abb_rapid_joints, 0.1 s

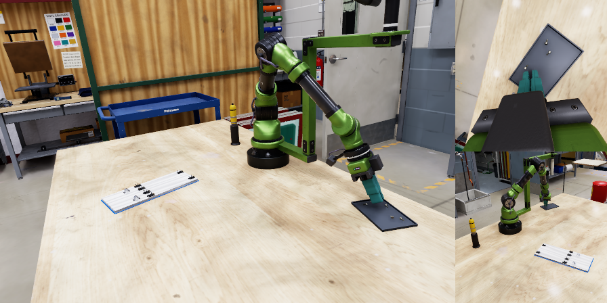R joints -59 39 40 111 -44 21 -3, -54 476 32, -21 37 -91, 87 49 0, 6. Camera 621 1013 473, -38 -86 -33, -90 43 -8
MoveAbsJ [-59.4,39.5,39.6,111.1,-43.6,20.5,-2.6], vmax, fine, tool0;
g_MoveTo 6.3;

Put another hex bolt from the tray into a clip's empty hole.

MoveAbsJ [-64.4,37.0,35.6,112.5,-57.1,20.0,26.1], vmax, fine, tool0;
g_MoveTo 5.2;
